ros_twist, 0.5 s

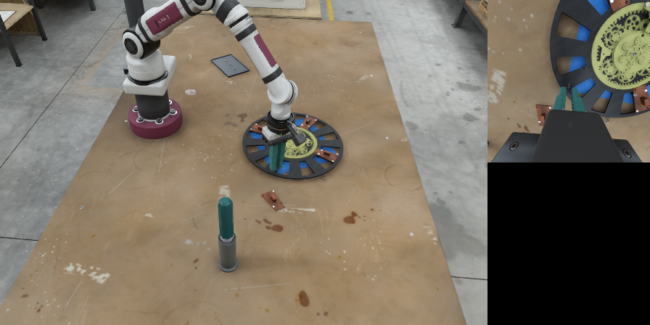R 398 -195 793, -1 0 -100, 84 54 0, 11. Camera 385 -996 1563, -7 72 -69, 100 10 0

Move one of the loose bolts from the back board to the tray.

twist: {linear: {x: -0.001, y: -0.001, z: -0.008}, angular: {x: 0.00, y: 0.00, z: 0.00}}
gripper: {position: 0.011}
